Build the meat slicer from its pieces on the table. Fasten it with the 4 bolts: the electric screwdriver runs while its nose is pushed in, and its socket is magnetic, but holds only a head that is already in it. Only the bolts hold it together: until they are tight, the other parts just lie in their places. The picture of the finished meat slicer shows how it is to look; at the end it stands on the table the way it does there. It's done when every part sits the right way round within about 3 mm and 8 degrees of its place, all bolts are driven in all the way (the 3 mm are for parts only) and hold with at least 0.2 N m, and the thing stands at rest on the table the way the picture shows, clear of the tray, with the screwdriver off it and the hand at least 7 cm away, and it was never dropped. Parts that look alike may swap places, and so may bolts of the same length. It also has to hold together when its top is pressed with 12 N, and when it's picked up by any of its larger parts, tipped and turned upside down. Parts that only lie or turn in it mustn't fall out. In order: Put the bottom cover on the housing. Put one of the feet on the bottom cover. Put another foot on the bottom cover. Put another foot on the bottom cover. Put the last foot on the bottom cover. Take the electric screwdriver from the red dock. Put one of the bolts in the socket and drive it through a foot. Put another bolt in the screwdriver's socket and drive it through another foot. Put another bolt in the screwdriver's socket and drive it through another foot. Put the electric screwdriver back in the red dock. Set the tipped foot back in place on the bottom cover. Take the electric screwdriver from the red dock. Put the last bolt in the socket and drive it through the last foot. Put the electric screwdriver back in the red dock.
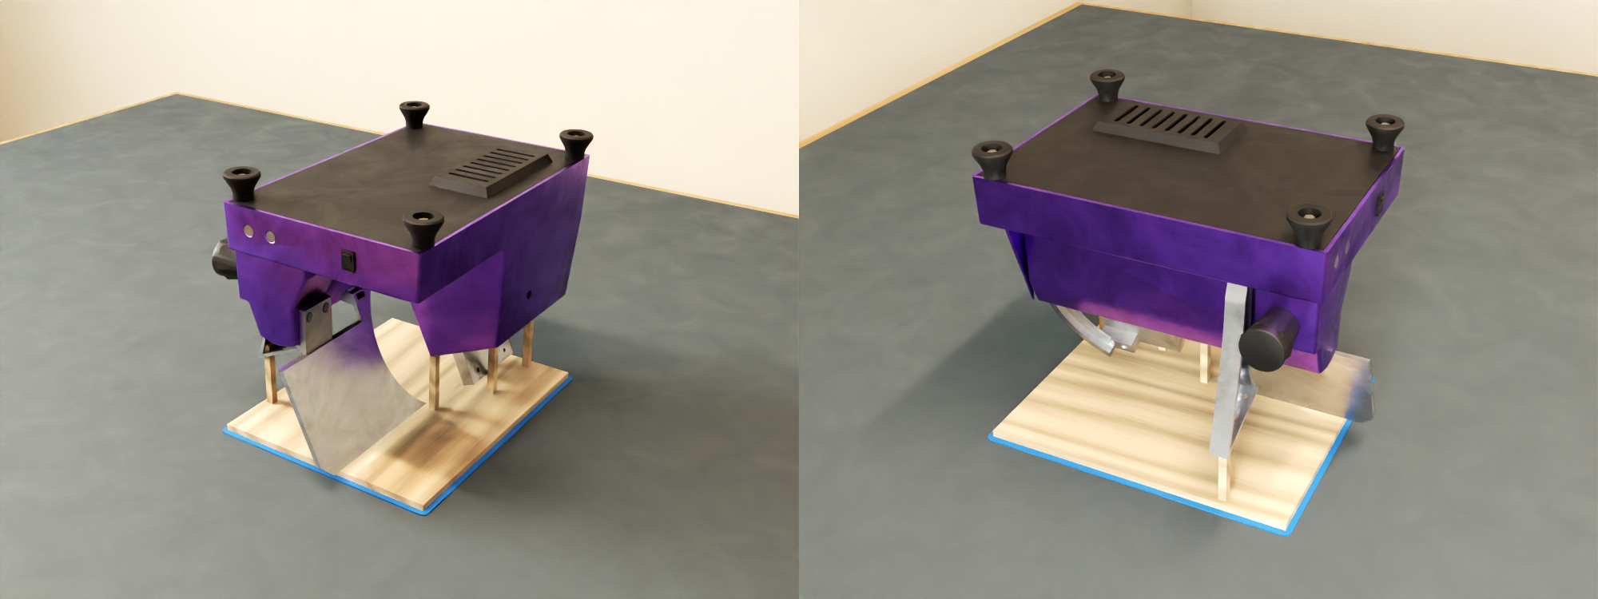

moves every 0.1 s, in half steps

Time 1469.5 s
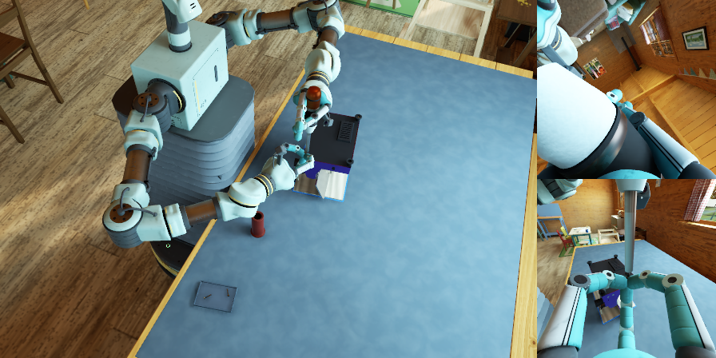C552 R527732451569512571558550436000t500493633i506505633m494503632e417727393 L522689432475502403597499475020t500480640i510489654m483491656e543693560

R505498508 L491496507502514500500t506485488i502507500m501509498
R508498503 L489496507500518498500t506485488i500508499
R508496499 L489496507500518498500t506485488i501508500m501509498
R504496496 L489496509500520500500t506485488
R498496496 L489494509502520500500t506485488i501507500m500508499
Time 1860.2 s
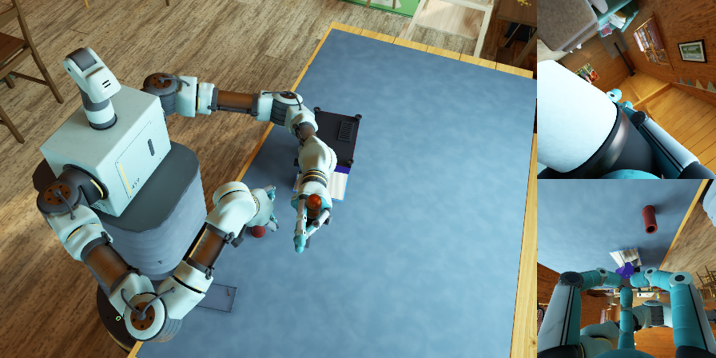C552 R500744414529582550446471579013t500485632i513507633m487507632e442724336 L522717375482501402598499482021t500480640i511489655m483491656e513734499

Lt512487489i503505501
Lt512486489i504505501m500508499
Lt512487489
Lt512487490i502506500m503509498
Lt512486489
Lt512487490i499508499m504510498
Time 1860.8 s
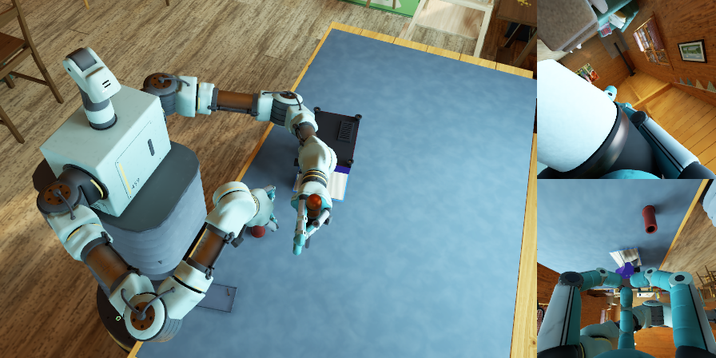C552 R500744414529582550446471579013t500485632i513507633m487507632e442724336 L522717375482501402598499482027t500480640i518484657m481489657e513734499

Lt512486489m504511498
Lt512486489m505511497
Lt512486488i498508499m504511497
Lt512486489i497509498
Lt512486489m502510497
Lt512487490i496509498m504511497
Lt512487489m502510497
Lt512486488i498508499m504511496
Lt512487489i499507499m502510496
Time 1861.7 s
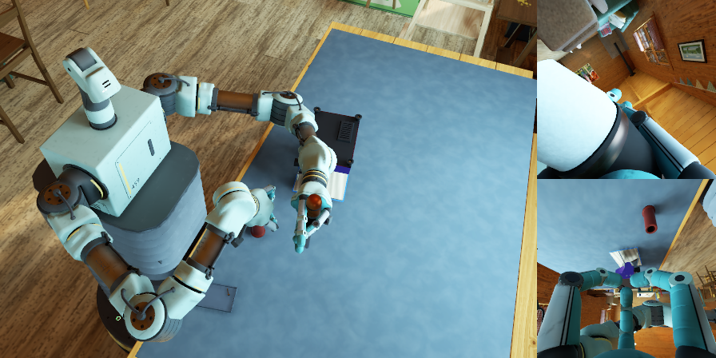C552 R500744414529582550446471579013t500485632i513507633m487507632e442724336 L522717375482501402598499482021t500478638i511489655m484491656e513734499

Lt512487490i500507499m501510496
Lt512488491m500508496
Lt512488491i501506500
Lt512486489m496505499
Lt512486489i501506500m494504501
Lt512487489m493504502
Lt512486489m496505501
Lt512487489i500508499m495504501
Lt512488490m496505501
Lt512487489
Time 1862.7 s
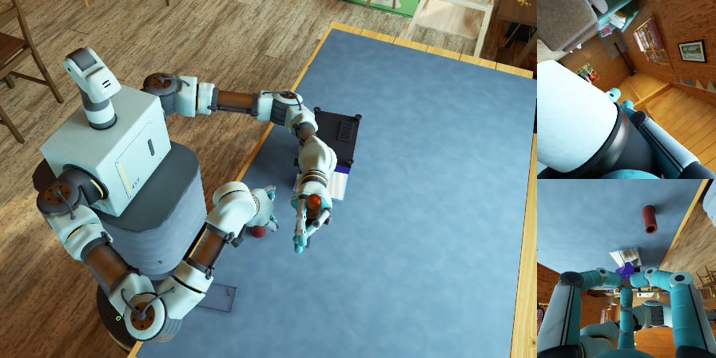C552 R500744414529582550446471579013t500485632i513507633m487507632e442724336 L522717375482501402598499482021t500478637i512488655m486493654e513734499

Lt512488490m498505501
Lt512488491
Lt512488491m500506499
Lt512488490m499506500
Lt512487489
Lt512486489
Lt512487489m500507499
Lt512487489m503508498
Lt512487490
Lt512487490
Lt512488490m501508499
Lt512487489
Lt512486489
Lt512488490
Lt512488490
Lt512486489i501507499
Lt512488490
Lt512487489i501506500
